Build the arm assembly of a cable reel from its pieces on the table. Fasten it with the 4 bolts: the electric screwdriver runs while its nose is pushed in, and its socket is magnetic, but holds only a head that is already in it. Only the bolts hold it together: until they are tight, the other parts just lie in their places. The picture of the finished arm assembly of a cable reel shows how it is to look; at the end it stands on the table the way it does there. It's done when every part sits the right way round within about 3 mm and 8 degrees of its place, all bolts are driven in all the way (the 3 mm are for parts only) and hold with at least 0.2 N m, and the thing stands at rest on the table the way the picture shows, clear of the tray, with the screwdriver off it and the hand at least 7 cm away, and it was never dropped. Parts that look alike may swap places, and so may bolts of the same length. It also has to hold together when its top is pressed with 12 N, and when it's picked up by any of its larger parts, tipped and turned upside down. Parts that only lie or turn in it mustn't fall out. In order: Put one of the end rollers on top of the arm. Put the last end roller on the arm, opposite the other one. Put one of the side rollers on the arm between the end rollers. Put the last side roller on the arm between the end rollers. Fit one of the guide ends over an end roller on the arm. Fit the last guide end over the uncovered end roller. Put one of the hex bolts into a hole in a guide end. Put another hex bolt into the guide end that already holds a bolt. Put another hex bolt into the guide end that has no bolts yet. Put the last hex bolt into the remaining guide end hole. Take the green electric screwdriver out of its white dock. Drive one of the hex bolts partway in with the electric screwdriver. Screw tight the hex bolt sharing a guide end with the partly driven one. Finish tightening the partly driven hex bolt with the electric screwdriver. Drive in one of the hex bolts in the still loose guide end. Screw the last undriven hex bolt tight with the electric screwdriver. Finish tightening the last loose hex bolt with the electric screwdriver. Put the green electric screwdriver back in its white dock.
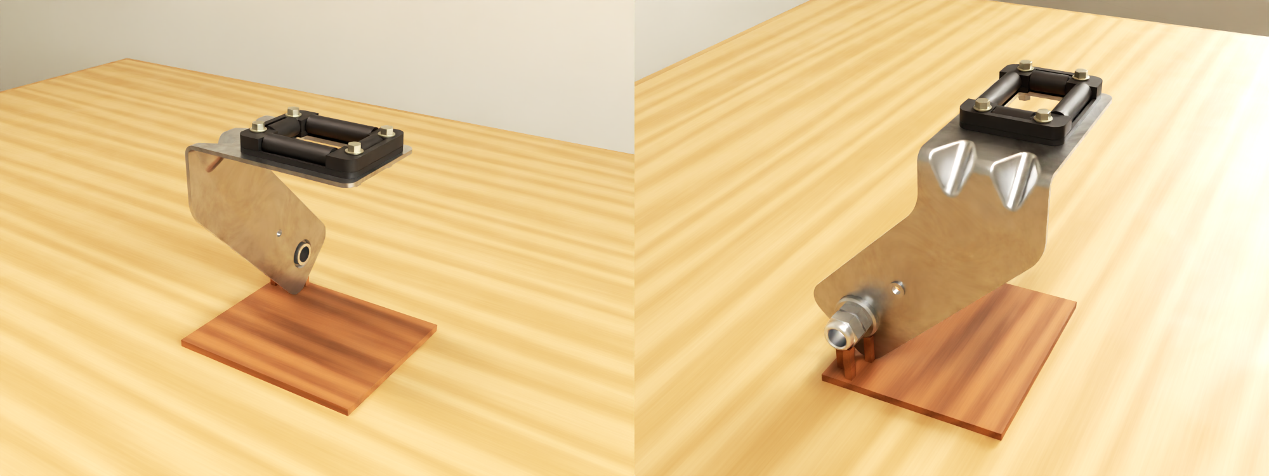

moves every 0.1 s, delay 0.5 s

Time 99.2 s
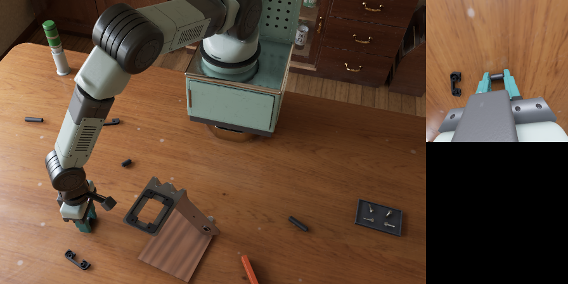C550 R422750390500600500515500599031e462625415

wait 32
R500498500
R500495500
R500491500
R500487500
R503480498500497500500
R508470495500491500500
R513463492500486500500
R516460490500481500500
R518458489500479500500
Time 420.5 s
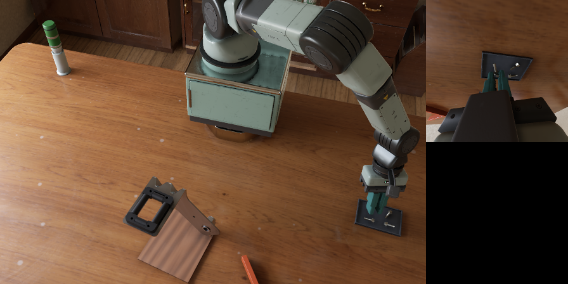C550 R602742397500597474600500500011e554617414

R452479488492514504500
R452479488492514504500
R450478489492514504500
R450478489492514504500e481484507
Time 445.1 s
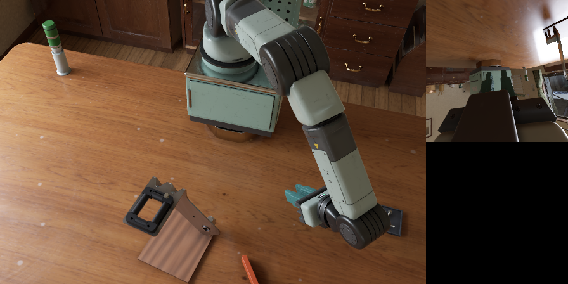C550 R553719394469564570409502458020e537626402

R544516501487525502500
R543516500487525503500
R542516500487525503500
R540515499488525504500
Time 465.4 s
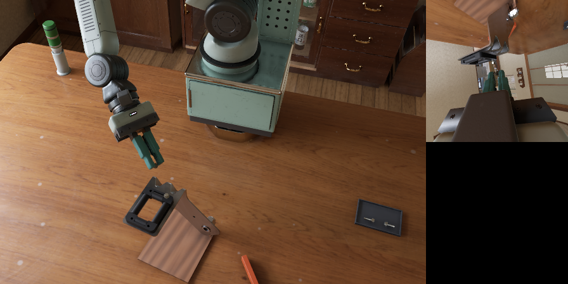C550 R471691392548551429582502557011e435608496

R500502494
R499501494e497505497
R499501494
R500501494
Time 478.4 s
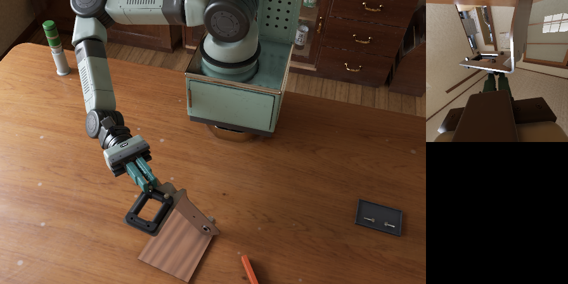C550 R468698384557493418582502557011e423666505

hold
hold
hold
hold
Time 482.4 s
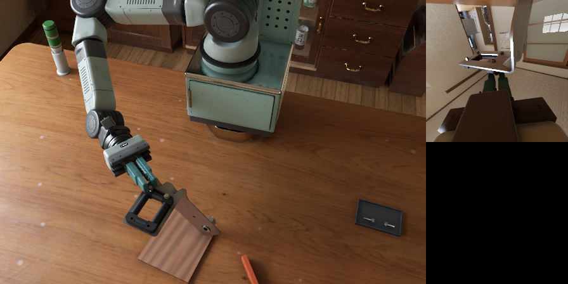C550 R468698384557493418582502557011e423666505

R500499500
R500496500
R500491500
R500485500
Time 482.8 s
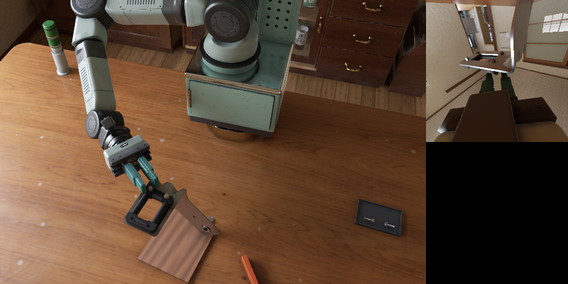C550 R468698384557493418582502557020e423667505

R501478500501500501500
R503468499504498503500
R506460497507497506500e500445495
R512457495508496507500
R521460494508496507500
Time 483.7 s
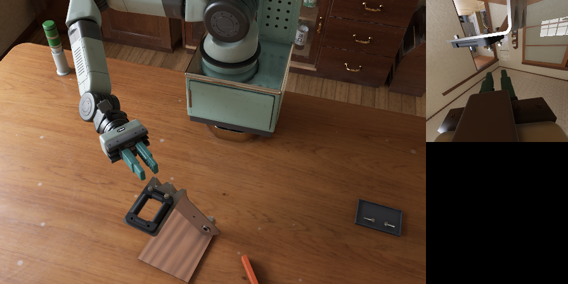C550 R469683383559500419581503559020e422650505

R549499490510495510500
R550501491509496509500
R552501490508496509500
R552503490508496509500
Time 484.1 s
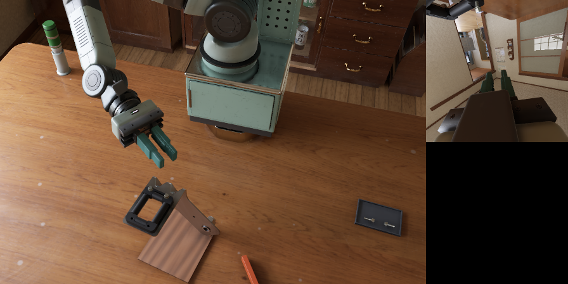C550 R482670380563517424577503564020e426627496

R551506490507496509500
R548509493507496509500
R547511495507496510500
R546514498507497510500
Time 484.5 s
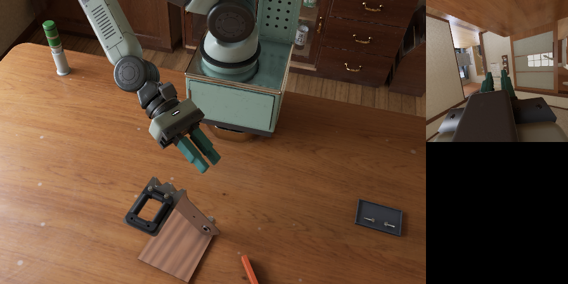C550 R503669375564537432571505570020e432611480

R546518501507497510500
R546522504507496510500
R544525506507496511500
R543528508507496511500
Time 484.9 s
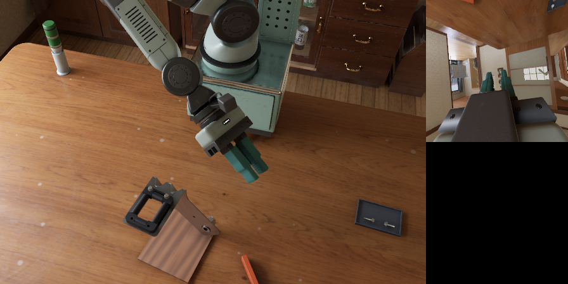C550 R526671371561553442566506575020e444600460

R542530509507496511500
R538531510506496511500e562494475
R536534513506496511500
R533535515505497511500
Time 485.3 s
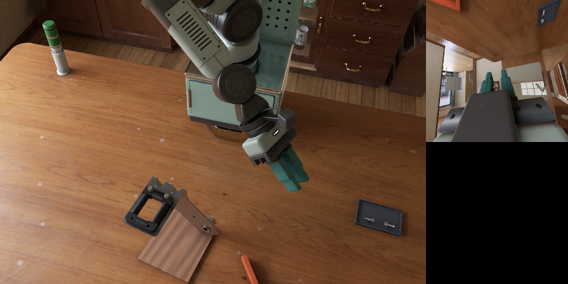C550 R548680371554569453560507580020e469590439

R531536517505497511500
R528537518505497510500
R529537519505496510500
R530538520505496510500
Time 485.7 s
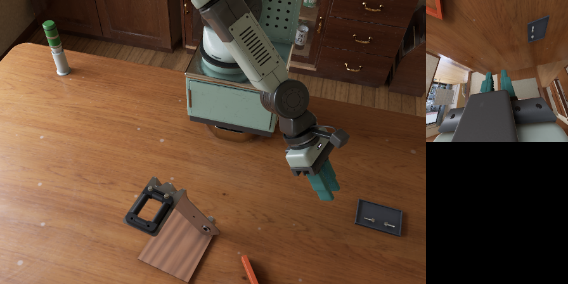C550 R565693375544582463554509584020e494588427

R529537518504497510500
R529538519504497510500
R528536518504497510500
R526535516504498510500e537535487
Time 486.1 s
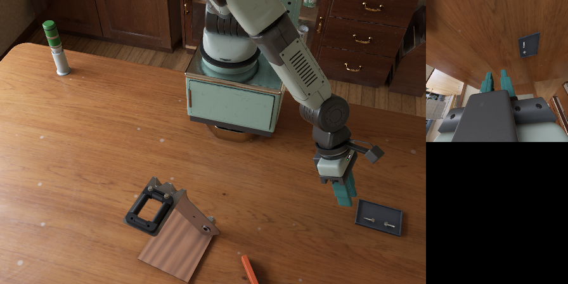C550 R578710383532590471548510587020e511596416

R522532514503498509500
R516526511502498507500
R509519507501498505500
R504512503
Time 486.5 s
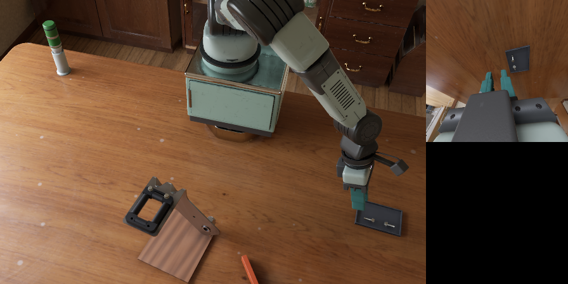C550 R591726391519596479542511590020e529610408

hold
R500501500500500500500
R500500500
hold
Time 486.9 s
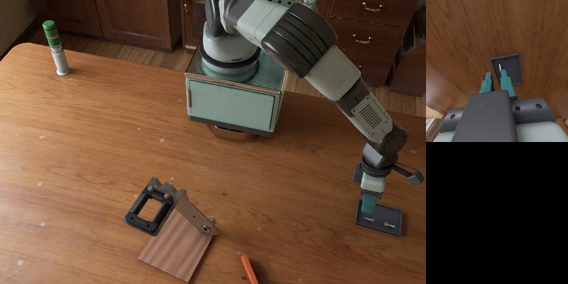C550 R599739396508598484538512592020e540621406

hold
hold
hold
hold
hold
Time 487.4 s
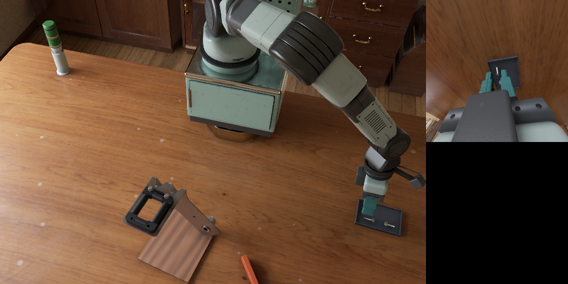C550 R600741397507598484537513592020e541622405

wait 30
R501501500
R505504498
R511508494
R514511492
R514511492
R511509494
R506507496
R503506498
R501506499
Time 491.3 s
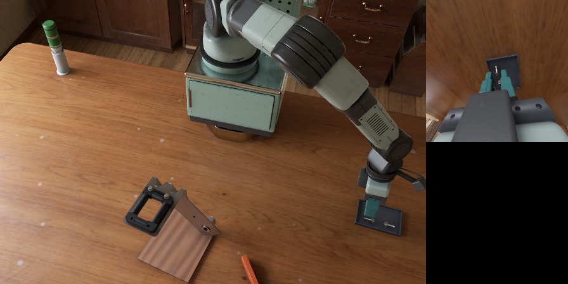C550 R603743395507598484537512592020e544627405

R500505500
R500504500
R500503500
R500503500
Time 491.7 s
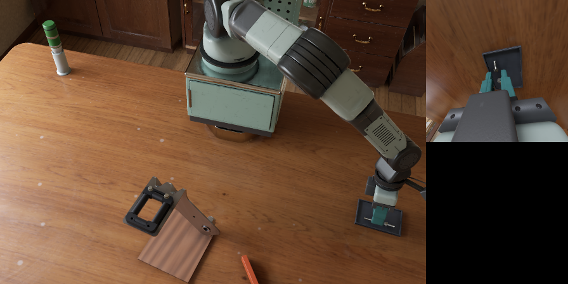C550 R607747393506599484537512592020e546631404

hold
hold
R500500499500500500480
hold
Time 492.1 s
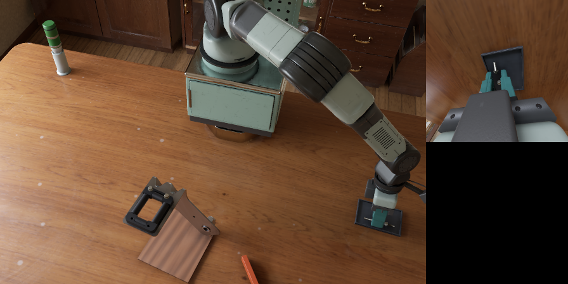C550 R607749393507598484537512592020e547632404

hold
hold
hold
hold
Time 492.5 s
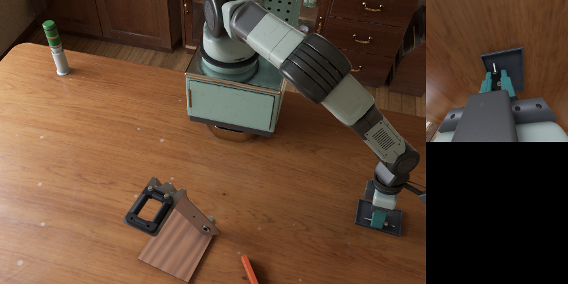C550 R607750393507598484537512592020e547633404

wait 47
R500498500
R499495500
R498490500
R497485499
R489481497500500499500
R474479494499500496500
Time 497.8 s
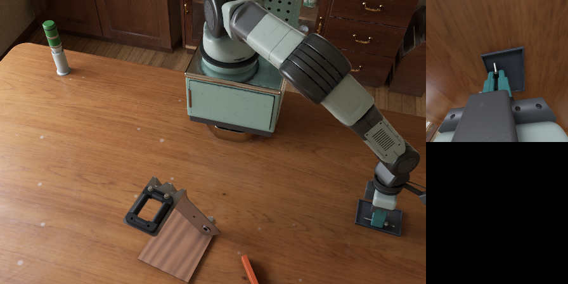C550 R607750392507598484537512592011e547632404

R463477492499500494500
R457476490499500493500
R456476489498500493500e452470504
R455476489498500493500
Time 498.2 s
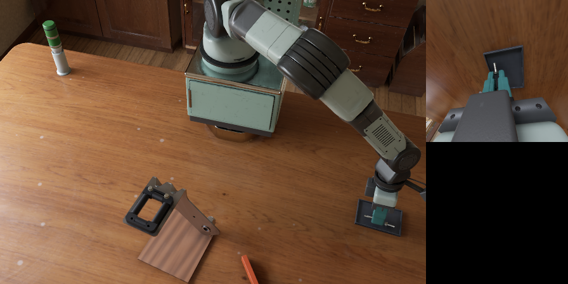C550 R606746392507598484537513592011e545629404

R455476489498500493500
R454476489499500493500
R456477490499499493500
R457478490498499493500
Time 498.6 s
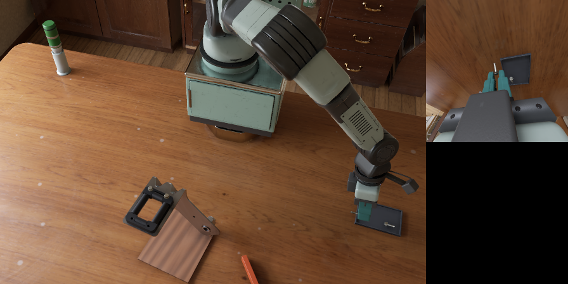C550 R592736389514597482538511592011e531617405

R460481491498500493500
R462482491498500494500e470483520
R465483491499500494500e466489519
R464482492499500494500
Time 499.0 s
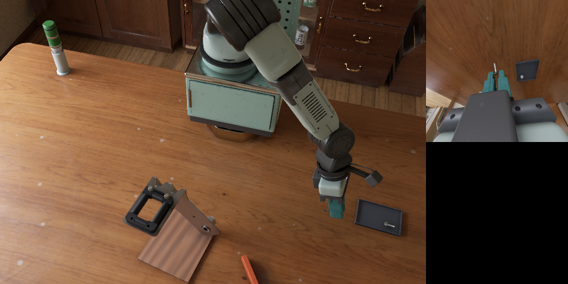C550 R573725384525595479539510591011e510605410

R461481491498500493500
R458479490498500493500
R457479489498500492500
R456478490497500491500
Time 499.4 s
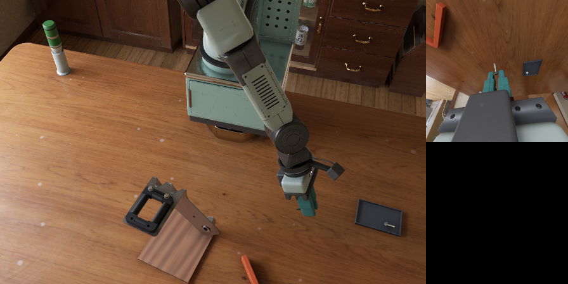C550 R553715380535590476539509592011e491595420

R456478491497500491500
R455478491497500491500
R454478492497500490500
R453480493497500492500
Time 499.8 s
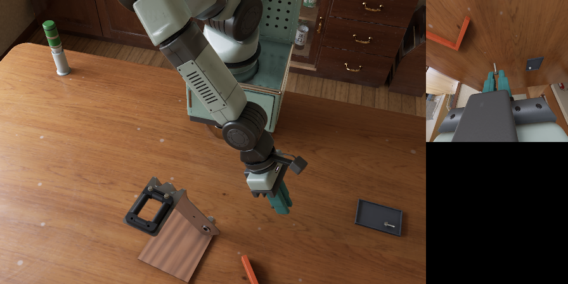C550 R539708377543587474541507591011e466602428

R451482494498500494500
R449486496499500495500
R451489499498500495500
R449493503498500494500
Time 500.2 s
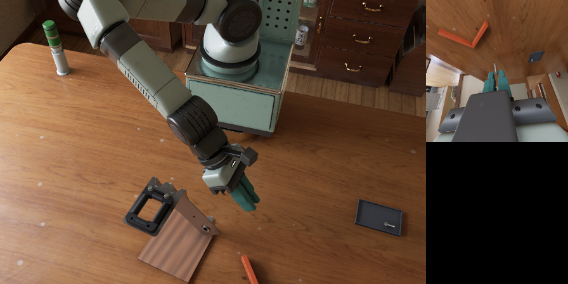C550 R517697372555578470542505591011e433625451

R451498506498500494500
R455501507498501494500
R464502505498501494500
R475505504499500496500
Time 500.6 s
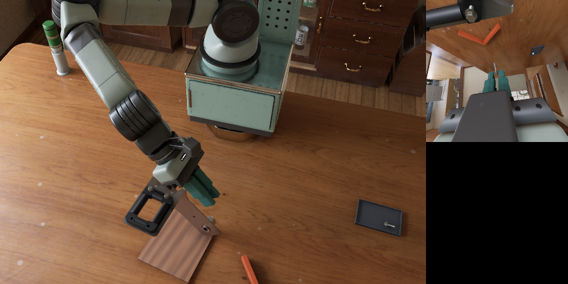C550 R499690370562572468542504591011e426636461

R487508502500500497500
R495506501
hold
hold
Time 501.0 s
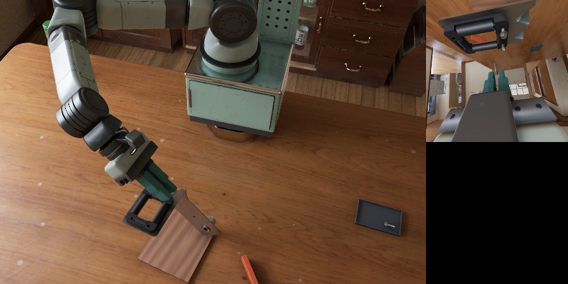C550 R476688373569564465543503590011e421650474

hold
hold
hold
hold
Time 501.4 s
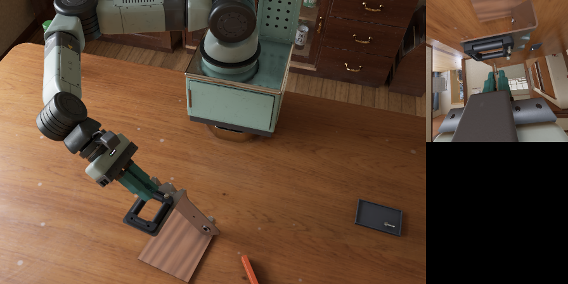C550 R470691374571561465543502590011e421654476

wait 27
R500500499
R500500497
R500500495
R501500494
R501500494
R501500494
R501500494
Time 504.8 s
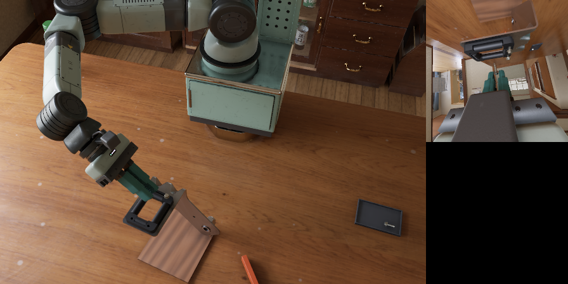C550 R470691373571561465543502590011e421654475

R501500494
R501501494
R501501494
R501501494
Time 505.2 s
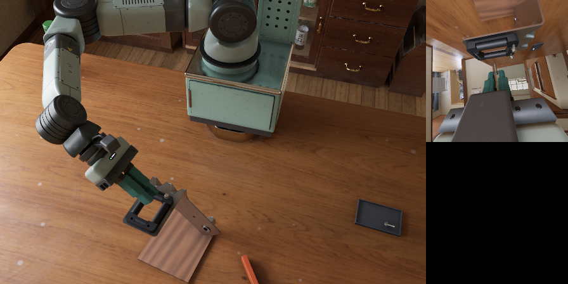C550 R470691371571561465543502590011e421654473

R502501495
R502501495
R501501494
R500501494
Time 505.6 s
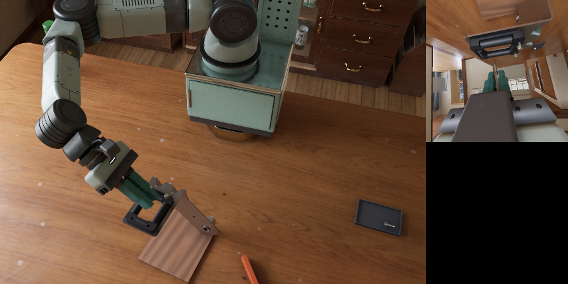C550 R471691369571561465543502590011e421654470

R500502495
R501503495
R502503495
R501502495
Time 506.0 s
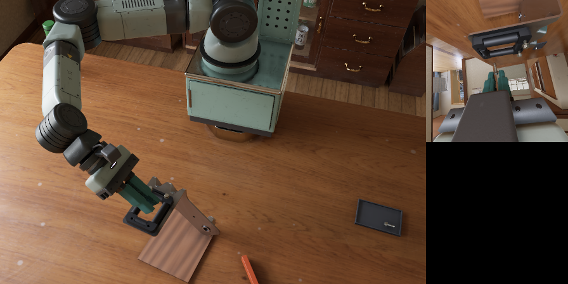C550 R472691366571561465543502590011e422654467

R501502496
R501502496
R501503497
R500503497
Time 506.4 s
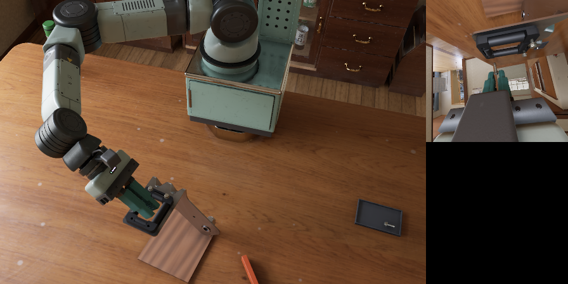C550 R472692363571561465543502590011e422655465

R500502498
R500502498
R501503498
R501503499
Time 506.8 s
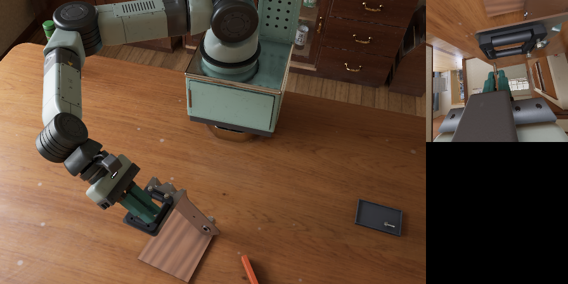C550 R472693362571561465543502590011e423656464

R500503499
R500503499
R500503499
R500503500
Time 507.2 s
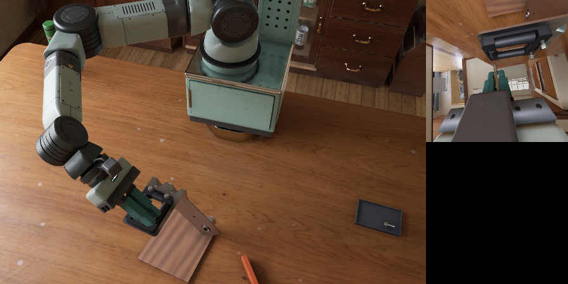C550 R472694361571561465543502590011e423656463

hold
R500502500
R500501500499500498500
R500500501498500496500
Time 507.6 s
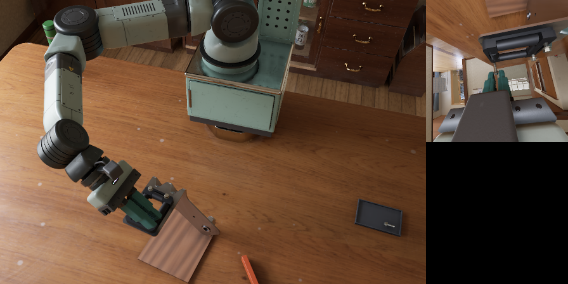C550 R473695360571561465543502590011e423657462

R499499501496500492500
R498499501494499489500
R497499501494499487500
R497499501494500487500
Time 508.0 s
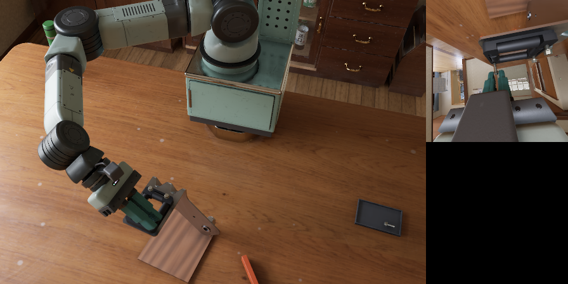C550 R473696360571561465543502590011e423657462

R496500502493500487500
R497500502494500487500
R497500501494499487500
R497501501494499488500
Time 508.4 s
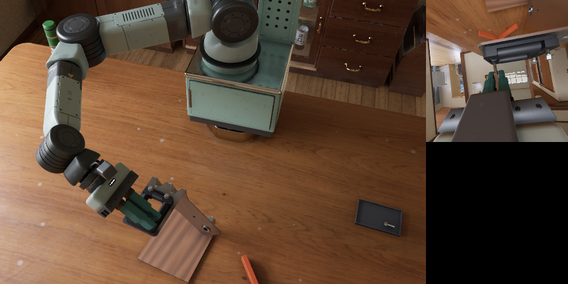C550 R472696361578549461543502590011e423669465

R497501501494500488500
R497500501495500488500
R497501502495500489500
R498501501496500493500
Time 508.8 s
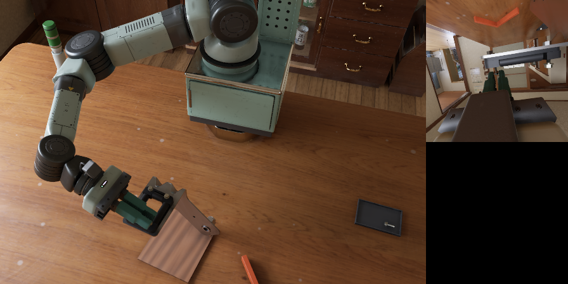C550 R471696361585531458544502590011e425679467

R499502500
R500502500
R500502500
R500502500
